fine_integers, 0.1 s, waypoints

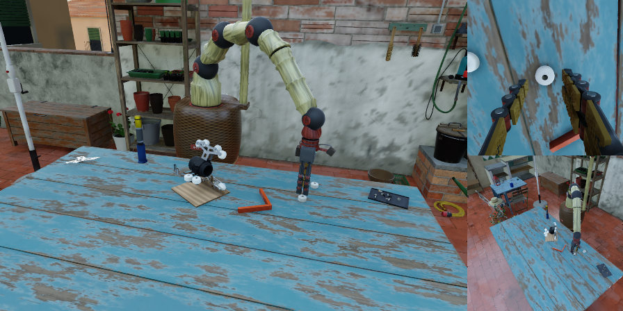R 459 551 68, 1 -1 -100, 99 -14 1, 50. Base. Camera 1550 519 664, -89 -21 -41, -24 97 2
45921,55142,6773,23602,20598,-8,5013,0,0,0

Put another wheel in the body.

45916,55061,6074,23602,20589,-13,4962,0,0,0
